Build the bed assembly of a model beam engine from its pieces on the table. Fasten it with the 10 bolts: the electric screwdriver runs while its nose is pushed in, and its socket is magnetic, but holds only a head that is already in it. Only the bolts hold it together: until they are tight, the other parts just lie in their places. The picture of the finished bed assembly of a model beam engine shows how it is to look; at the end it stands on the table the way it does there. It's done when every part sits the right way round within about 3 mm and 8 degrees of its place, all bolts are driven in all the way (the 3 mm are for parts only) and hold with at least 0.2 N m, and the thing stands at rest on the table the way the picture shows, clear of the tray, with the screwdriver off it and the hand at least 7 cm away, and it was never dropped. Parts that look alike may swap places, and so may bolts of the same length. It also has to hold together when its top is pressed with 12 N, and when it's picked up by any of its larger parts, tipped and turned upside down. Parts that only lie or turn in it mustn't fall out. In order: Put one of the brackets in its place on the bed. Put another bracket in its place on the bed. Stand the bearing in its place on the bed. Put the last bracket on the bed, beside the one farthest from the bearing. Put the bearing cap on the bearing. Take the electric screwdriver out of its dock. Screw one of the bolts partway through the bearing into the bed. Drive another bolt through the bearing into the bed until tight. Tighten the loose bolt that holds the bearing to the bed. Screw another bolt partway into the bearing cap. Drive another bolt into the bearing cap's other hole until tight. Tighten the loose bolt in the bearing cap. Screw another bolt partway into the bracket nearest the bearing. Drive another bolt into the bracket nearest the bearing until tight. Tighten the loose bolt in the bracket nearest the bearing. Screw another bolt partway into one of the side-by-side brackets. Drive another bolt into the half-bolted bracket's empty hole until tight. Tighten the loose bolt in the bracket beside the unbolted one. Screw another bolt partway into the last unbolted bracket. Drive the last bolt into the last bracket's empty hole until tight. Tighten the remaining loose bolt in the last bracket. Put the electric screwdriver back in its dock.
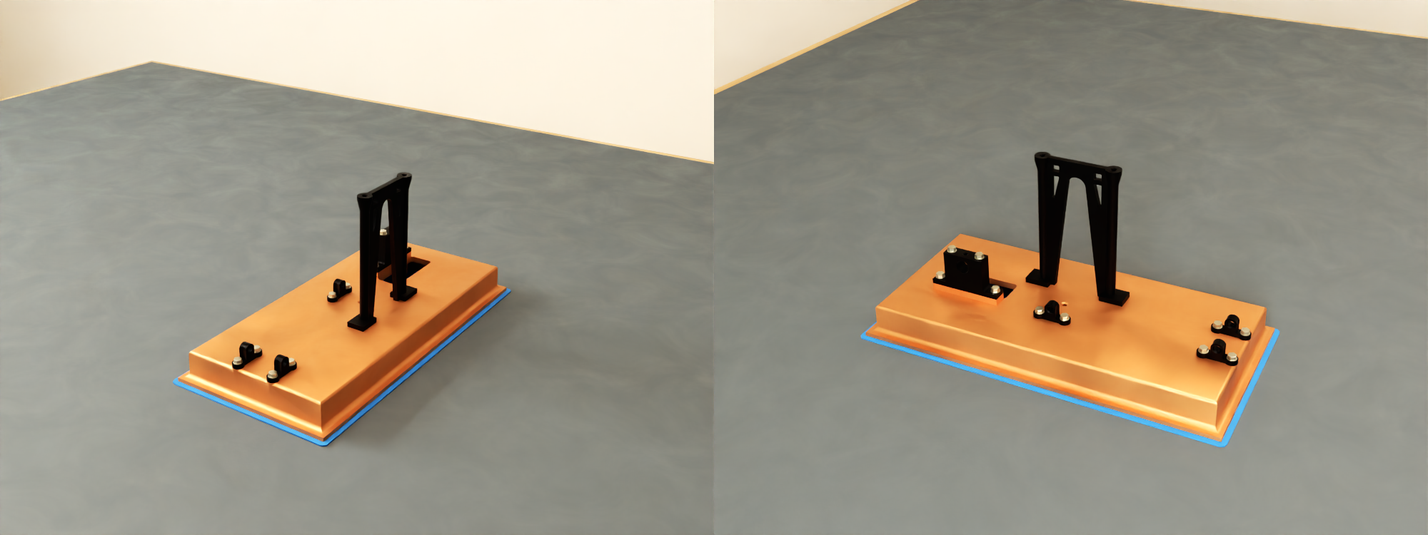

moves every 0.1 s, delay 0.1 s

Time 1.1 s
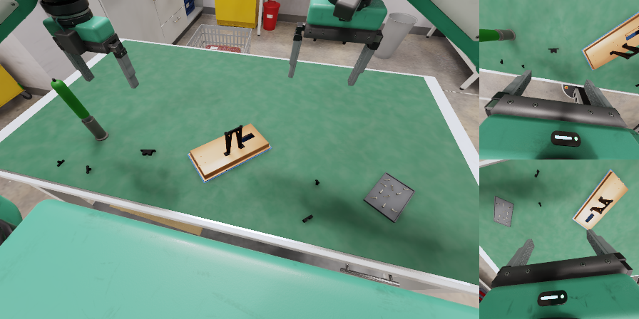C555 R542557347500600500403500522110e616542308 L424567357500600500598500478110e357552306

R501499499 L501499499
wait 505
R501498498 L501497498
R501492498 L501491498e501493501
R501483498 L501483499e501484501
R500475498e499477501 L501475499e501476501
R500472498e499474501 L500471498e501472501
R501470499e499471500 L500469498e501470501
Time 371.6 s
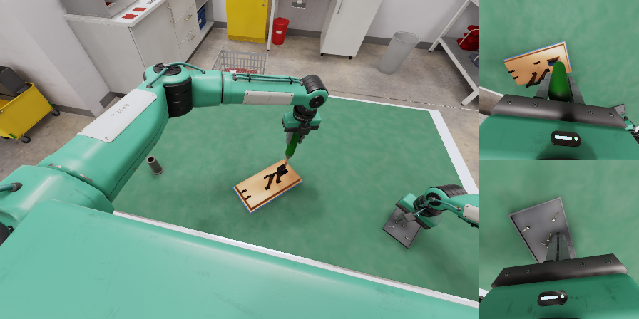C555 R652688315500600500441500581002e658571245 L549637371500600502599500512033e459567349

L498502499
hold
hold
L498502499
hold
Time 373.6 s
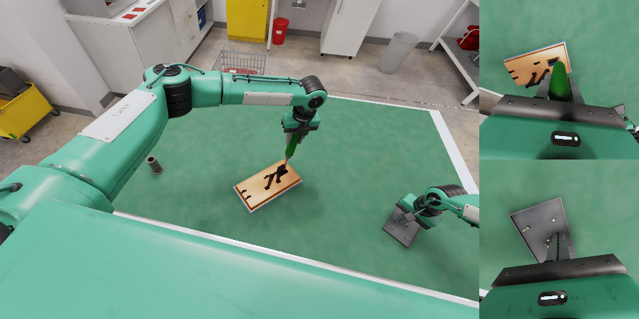C555 R652688315500600500441500581002e658571245 L549638371500600502599500512033e458567349

hold
L499502499
hold
hold
L498502499
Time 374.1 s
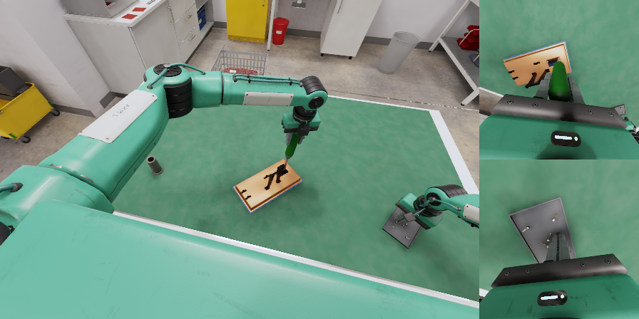C555 R652688315500600500441500581002e658571245 L549638371500600502599500512033e459567349

hold
hold
hold
hold
L499502499
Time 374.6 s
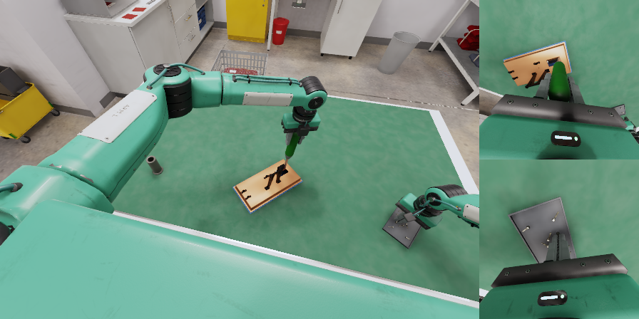C555 R652688315500600500441500581002e658571245 L549638371500600502599500512033e458567349

hold
hold
L498503500
hold
hold
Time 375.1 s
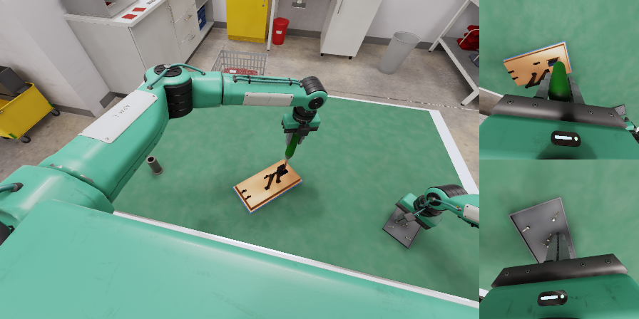C555 R652688315500600500441500581002e658571245 L549638371500600502599500512033e459567349

hold
L499503500
hold
hold
L498503499
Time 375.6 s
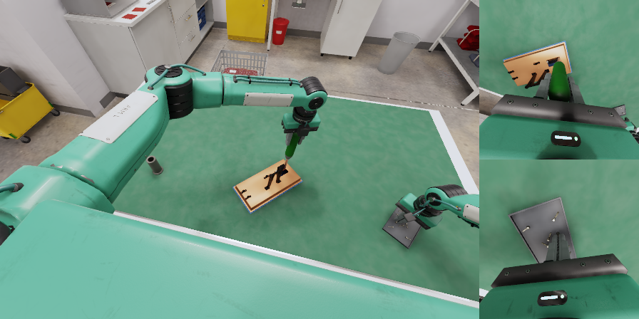C555 R652688315500600500441500581002e658571245 L549638371500600502599500512033e459568349

hold
hold
hold
hold
hold
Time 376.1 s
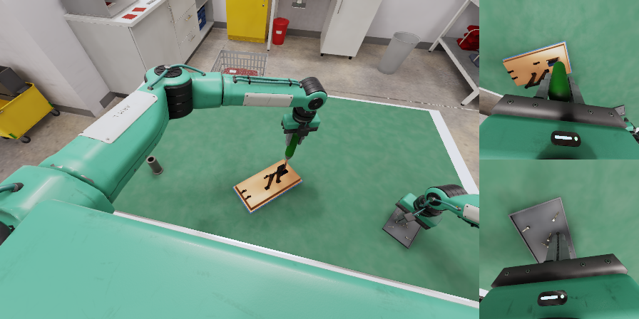C555 R652688315500600500441500581002e658571245 L549638371500600502599500512033e459568349

hold
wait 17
L498502499
L498498499
L498492499
L497487499
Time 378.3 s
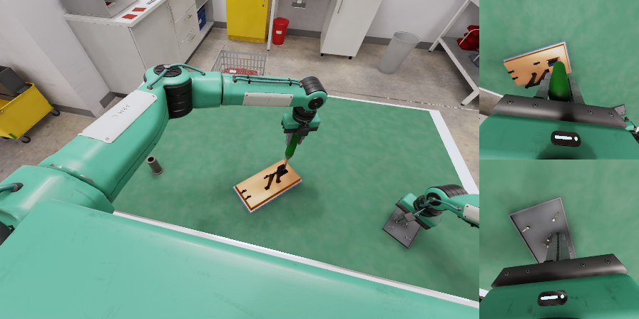C555 R652688315500600500441500581002e658571245 L548638371500600502599500512033e458567349

L497480498
L497478497
L495480496
L491486494
L487492491
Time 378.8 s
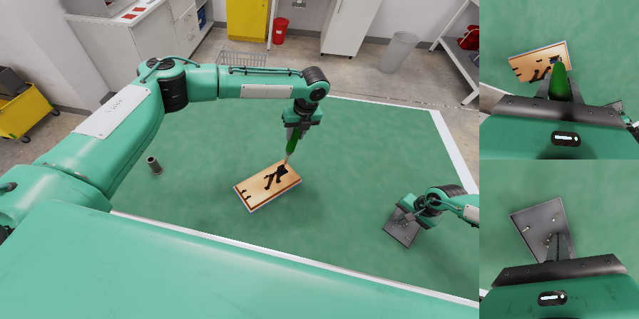C555 R652688315500600500441500581002e658571245 L547629369500600502599500512033e455563350

L484498489e487497502
L483499490
L484501490
L487503490
L491507493
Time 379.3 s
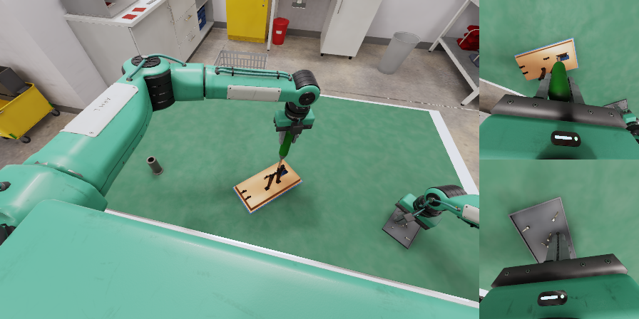C555 R652688315500600500441500581002e658571245 L540631364500600502599500512033e447564351

L495510498
L497509500
L498505500
L499502499
hold
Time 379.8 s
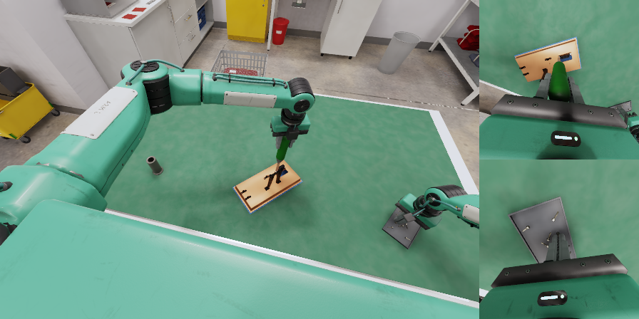C555 R652688315500600500441500581002e658571245 L538635364500600502599500512033e446566351

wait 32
L498499500
L498501500
L498502500
hold
L499500500
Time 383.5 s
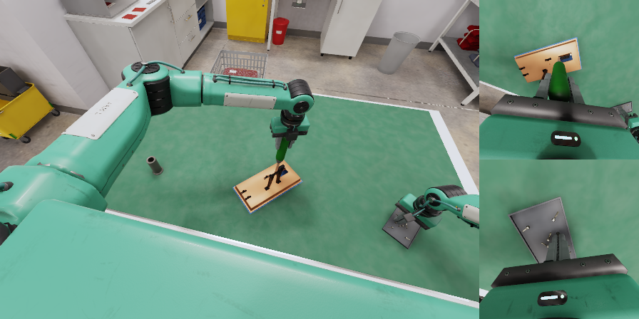C555 R652688315500600500441500581002e658571245 L538636364500600502599500512033e447567351

L499500499
L499501499
L499501499
L498502499
hold
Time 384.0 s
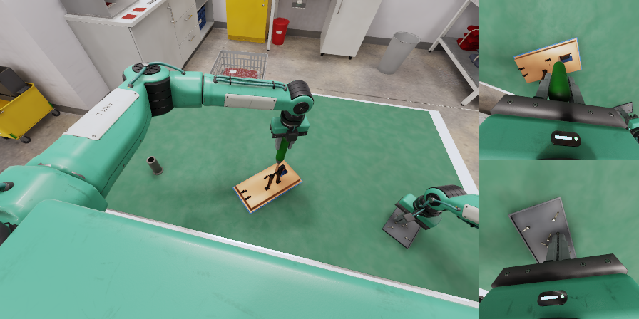C555 R652688315500600500441500581002e658571245 L538637365500600502599500512033e447567351

L499502499
hold
L500502499
L500502500
L499502500
